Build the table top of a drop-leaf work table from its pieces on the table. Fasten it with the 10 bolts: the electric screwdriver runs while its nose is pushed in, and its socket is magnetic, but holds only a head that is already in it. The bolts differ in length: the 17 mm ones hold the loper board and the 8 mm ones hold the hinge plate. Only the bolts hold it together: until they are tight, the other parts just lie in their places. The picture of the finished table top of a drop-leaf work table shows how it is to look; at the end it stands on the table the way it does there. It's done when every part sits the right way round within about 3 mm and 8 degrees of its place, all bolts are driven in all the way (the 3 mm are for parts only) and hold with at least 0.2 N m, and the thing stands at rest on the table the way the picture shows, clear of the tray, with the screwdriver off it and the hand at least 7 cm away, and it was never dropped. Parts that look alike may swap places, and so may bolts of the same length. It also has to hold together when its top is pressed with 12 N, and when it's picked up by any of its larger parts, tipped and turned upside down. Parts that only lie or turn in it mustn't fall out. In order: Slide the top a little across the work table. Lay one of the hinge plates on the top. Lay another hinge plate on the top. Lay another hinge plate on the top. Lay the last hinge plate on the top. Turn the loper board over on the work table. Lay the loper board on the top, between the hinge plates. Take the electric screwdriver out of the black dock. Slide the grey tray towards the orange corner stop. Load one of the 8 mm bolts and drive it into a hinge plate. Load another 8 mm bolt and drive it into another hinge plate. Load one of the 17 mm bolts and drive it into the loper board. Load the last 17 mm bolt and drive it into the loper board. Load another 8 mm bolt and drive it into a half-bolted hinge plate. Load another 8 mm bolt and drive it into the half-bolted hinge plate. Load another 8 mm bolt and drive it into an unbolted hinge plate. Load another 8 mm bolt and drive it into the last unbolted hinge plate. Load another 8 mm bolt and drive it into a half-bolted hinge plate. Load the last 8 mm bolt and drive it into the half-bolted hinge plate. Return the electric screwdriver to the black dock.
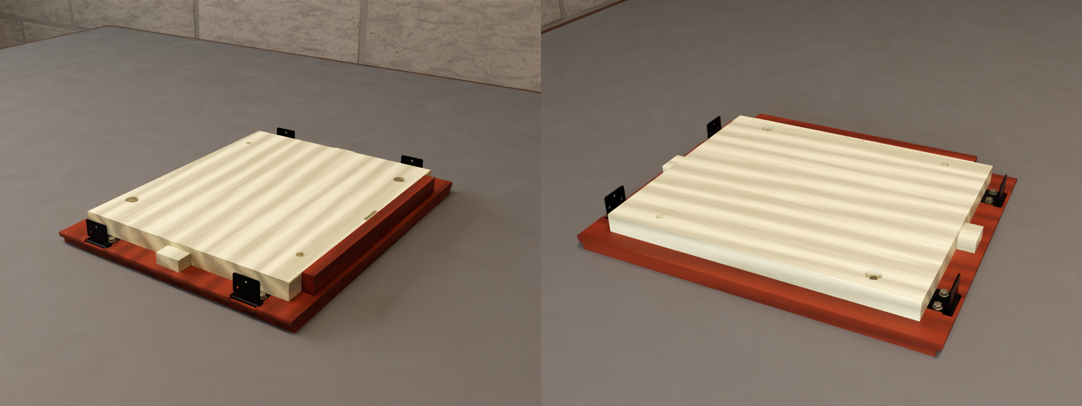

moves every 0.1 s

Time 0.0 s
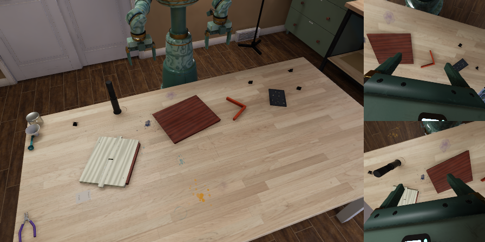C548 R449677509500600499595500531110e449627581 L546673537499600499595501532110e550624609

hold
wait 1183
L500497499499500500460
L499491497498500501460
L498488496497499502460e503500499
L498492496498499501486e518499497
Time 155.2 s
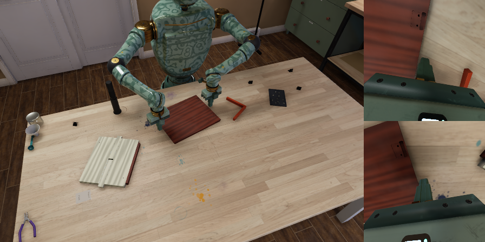C548 R468755463500600500415500448000e415683509 L541755508500600499585501553000e595677550

R502507502 L498506500
R504504503 L497504498
R504502503 L496502497
R504501503 L495500498
R504500503 L495499498
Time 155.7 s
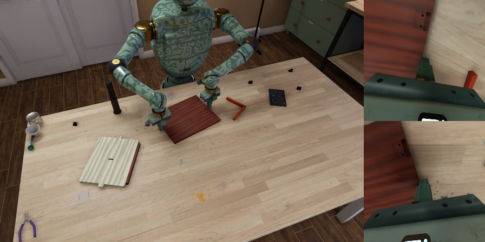C548 R470757464500600500414500448000e415685509 L539757507500600499585501553000e593679549

R504500504 L495499498
R505500504
L494499498
R506500505
hold
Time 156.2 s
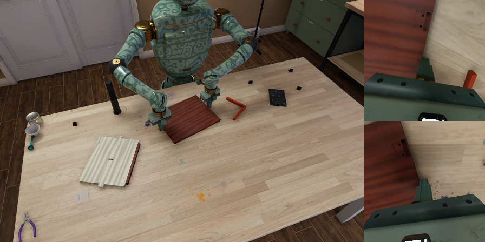C548 R470757464499600499414498449000e416685509 L539757507501600499585499553000e592679549

hold
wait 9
R505500506
R504500508502500498500 L495500498499501502500
R502500513502502498500 L495500498499503502500
R499500520502505499500 L496500499499505502500
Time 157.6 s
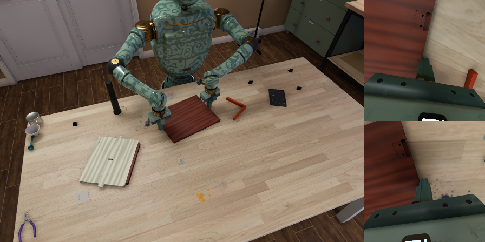C548 R469757466499600499413498451000e414685510 L539757507501600500586499550000e592679549

R497500526502507499500 L496500500499507502500
R495500530501509498500 L495499500499509502500
R495500531501509498500 L495499501499510502500
R496500529502508498500 L494499501499509502500
R498499524503506499500 L494499501500507502500
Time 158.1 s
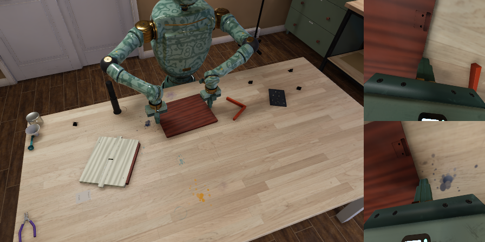C548 R464757478499600498406499466000e404685515 L540757508501600499593499536000e593680549

R501499517502504499500 L494499500500505502500
R502499511502502499500 L495499500499503503500
R501500507 L496499501
R499498503 L499498502
R497495501501500499500 L502495503500500501500
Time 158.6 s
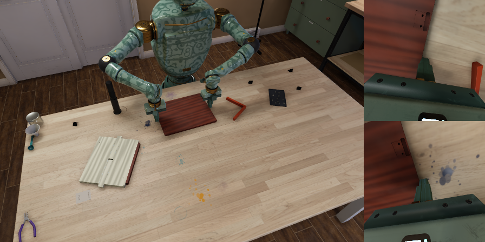C548 R463757481499600500405499468000e401685517 L540757508499600499594501533000e594680550

R495487499 L505486503
R494476499 L505475502
R496471500 L503471502
R497474500 L502475502
R498482500 L502483501
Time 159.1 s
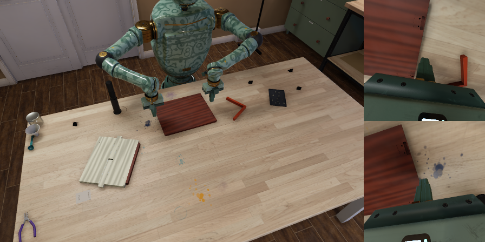C548 R460745480500600500405500468000e399680518 L542745509499600499594501533000e598673551

L501492501
hold
hold
hold
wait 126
L500499500500500500514
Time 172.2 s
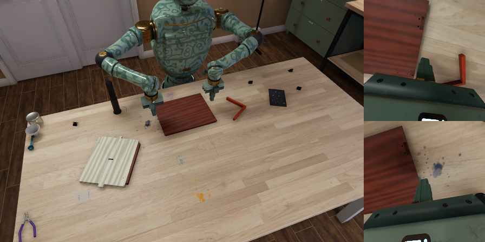C548 R460744480500600500405500468000e399679518 L542744509499600499594501533000e598672552

L506498501500501500511
L513496503500503500525
L526493506500505499500
L539491508501506499523
L546491509501507499500
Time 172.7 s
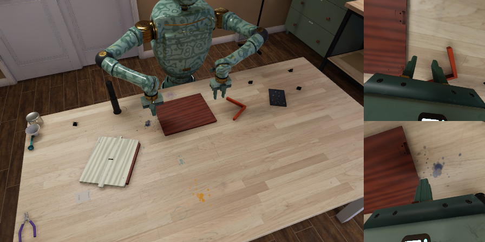C548 R460744480500600500405500468000e398679518 L556741512500600500597500526038e606670557

L548492509501508499500
L548494509501509499500
L549495510501509499500
L549497510501508500500
L548498509501508500500
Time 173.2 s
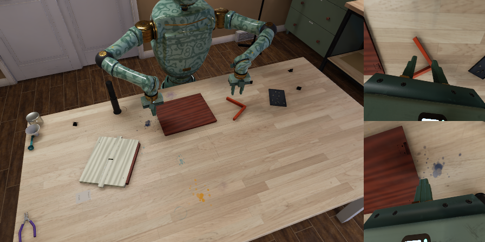C548 R460744480500600500405500469000e398679518 L582739516500600501599500510038e621671572

L548498509501508499500
L548497509501508499500
L549497509500508500500
L547499509500508500500
L548500509500508500500
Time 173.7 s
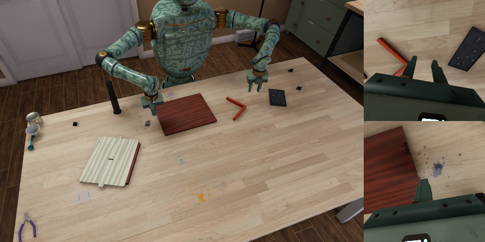C548 R460744480500600500405500468000e398679518 L607738521500600501600500494038e630673586

L548500509500508500500
L548501509500508500500
L548502510500508500500
L547503510500508500500
L548503509500508500500
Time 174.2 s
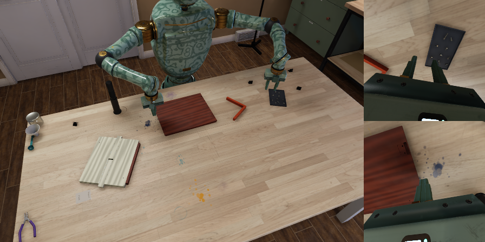C548 R460744480500600500405500468000e398679518 L633739525499600501598501480038e634676596

L549504509499509500500
L548505509499509500500
L547506510499508500500
L545507509499508500500e500503500
Re500497499 L535506506499506499500
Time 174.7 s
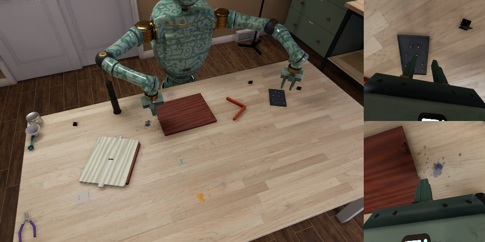C548 R460744480500600500405500468000e398680518 L658743530498600500594502465038e634678598

R500499500 L523504504499504499500
L512501502
L504500501
hold
hold
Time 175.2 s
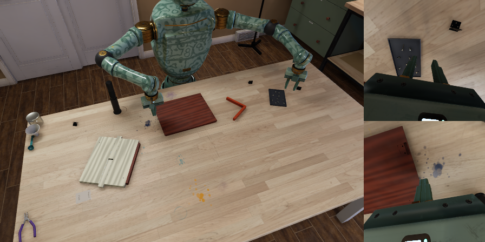C548 R460744480500600500405500468000e399679518 L662744531498600500593501462038e634679597

hold
hold
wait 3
B498502500
B493508500
B487515500
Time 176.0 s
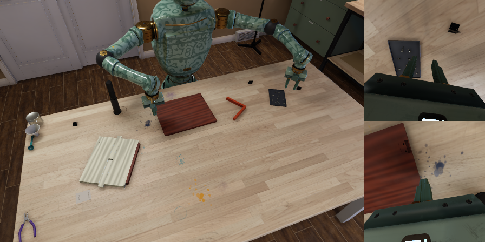C548 R462744482500600501405500469000e400679519 L664743533499600500593501463038e635679599

B485517500
B489512500
B496509500
B500516500
B500529500
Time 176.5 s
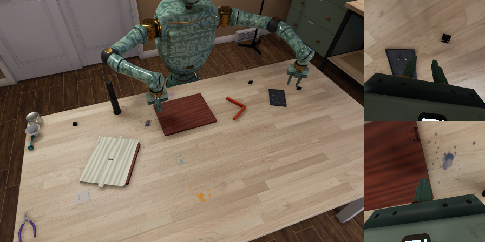C548 R468745488500600501405500469000e405679526 L670743539499600500593501462038e641679605

B500538500
B500540501
B500534500
B500520500
hold
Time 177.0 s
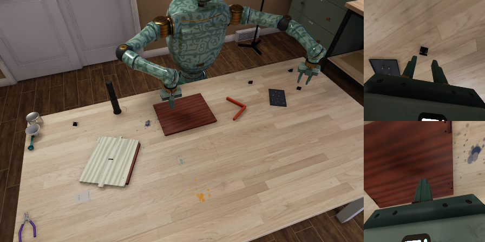C548 R484744494499600500405500468000e422679531 L686744545498600500593502463038e657679611

hold
hold
hold
hold
hold
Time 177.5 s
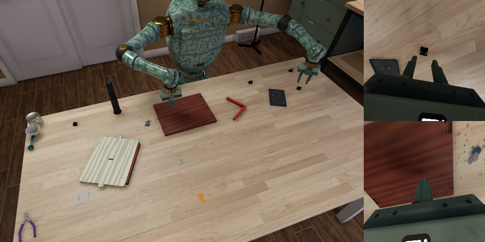C548 R484744494500600500405500468000e422679531 L686743545498600500593501463038e658679611

hold
hold
hold
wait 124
L499502500
L499506500
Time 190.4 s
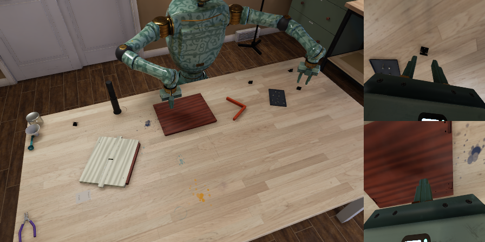C548 R484744494500600500405500468000e422679531 L686744545498600500593501463038e658679611

L498512499
L497518499
L497519499
L498517499
L499513499
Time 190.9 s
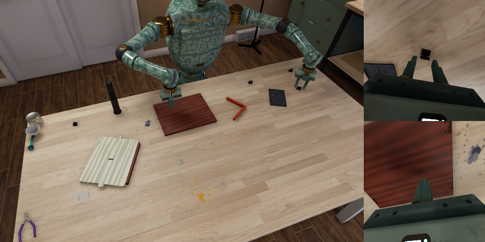C548 R484744494500600500405500468000e422679531 L685753544498600500593501463038e657683610

L499510500
L500506500
L500504501
hold
hold
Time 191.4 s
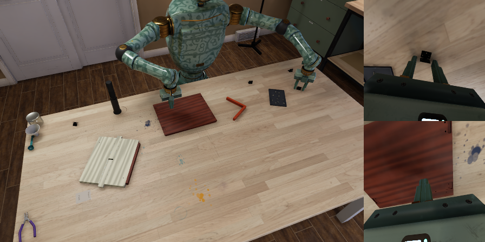C548 R484744494500600500405500468000e422679531 L685756544498600500593501463038e656685609

L500499500500500499462
hold
hold
hold
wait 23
R501499501500501500514 L500498501
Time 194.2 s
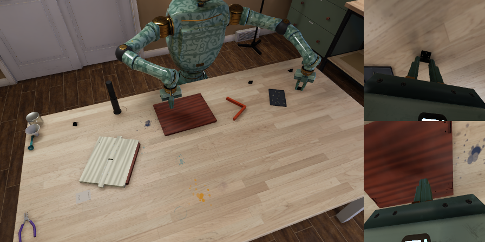C548 R484744494500600500405500468000e422679531 L685756544499600500593501463024e656684609

R503498502500502499510 L500494501
R508496504501505497514 L499488500499500501500
R514493507502510494500 L496480499499499501500
R520490510502514492525 L490475499498496501500
R525488511503517490500 L478477497496490503500
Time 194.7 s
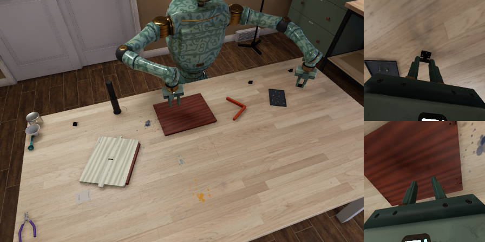C548 R490741496508600502402508482037e422679531 L683749543498600498594501465024e658681612

R528487513505519489500 L467482494494484505500
R528487513506519489500 L458487493493480508500
R528487513507519489500 L453490493493478509500
R528486513508519490500 L451491492494477511500e503494512
R527487512509519490500 L451492492495477512500
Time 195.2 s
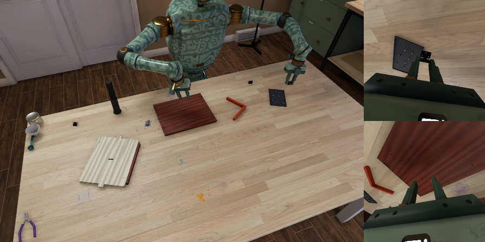C548 R505734503528596507405526519037e423683531 L661742540489598484599511500024e660678620

R527488512510519490500 L450492492496477514500
R526488513511518491500 L450491492497477515500
R526487513512518492500 L450492493499477515500
R526487512513518492500e506505498 L449492492500477516500
R525488512514517492500 L450492492502478517500
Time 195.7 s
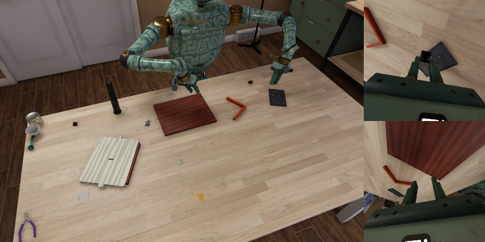C548 R519728509546588513423532556037e426687529 L634738536474592472585536540024e660677621

R525487513514517492500 L450492493503478517500
R525488512515517493500 L450494493505479518500
R525487512515516494500 L449494493506479519500
R524487511516516494500 L449493494508479519500
R523488511516515494500 L450493494510480518500
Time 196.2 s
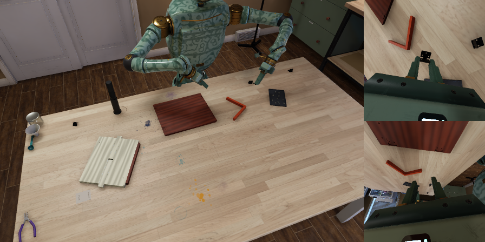C548 R532721515561577519448520583037e431692528 L607734532458585467548551571024e659678615

R523489511516514495500 L449494494512480518500e494498478
R521491510515512496500 L450495494513481518500
R520495509512510497500 L451495495514481519500
R518501508509507497500 L451496495516481518500
R516507507 L452496495517481517500
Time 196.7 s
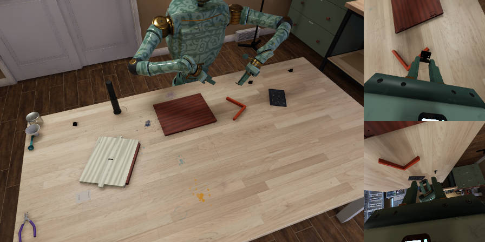C548 R543718520570567524467501595037e437697527 L581731529442576470502538593024e654678603

R514510506501501499500 L452496495518482517500
R512510506 L455497495518484516500
R510509504 L460497496517486514500e485498475
R507507503500500500500 L471498497513489510500
R503504502 L483498498508493506500
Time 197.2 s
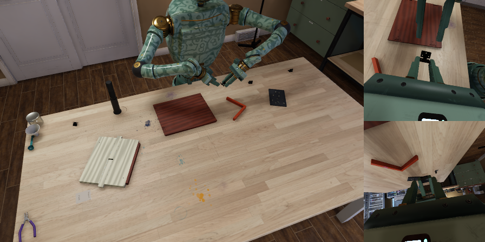C548 R549723522571566524468500595037e441701526 L558730527431568475470504595024e647678590

L493499499
hold
hold
hold
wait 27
R501500501
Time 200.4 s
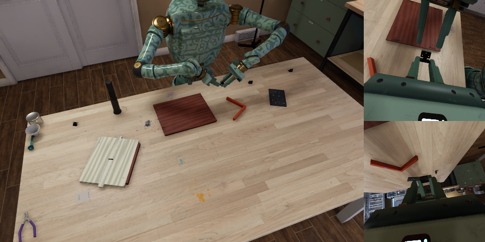C548 R549724523571566524468500595037e441701526 L557730526430567475467501595024e647678588

R503502501
R505504501
R508506502
R509507503
R507506503
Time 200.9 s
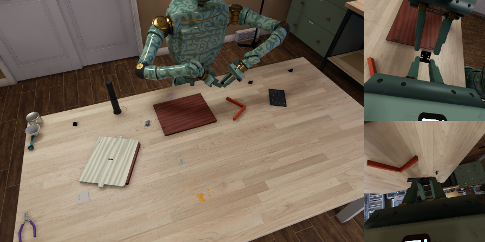C548 R553727523571566524468500595037e444703526 L557730526430567475467501595024e647678588

R505504502
R504503501
hold
R501500501
R500500501500500500464
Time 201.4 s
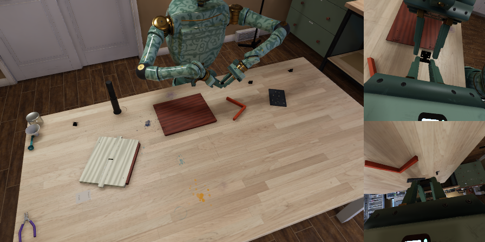C548 R554728524571566524468500595037e446704526 L557730526430567475467501595024e647678588

hold
hold
L499499501
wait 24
L500500501500500500515
L500500501500500500514
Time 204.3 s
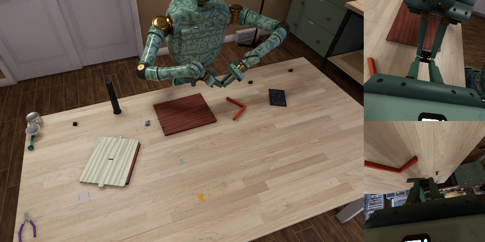C548 R554728524571566524468500595024e446704526 L556730526430567475467500594032e646678588

hold
L500499500
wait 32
L500499501
L503496502
L508492504
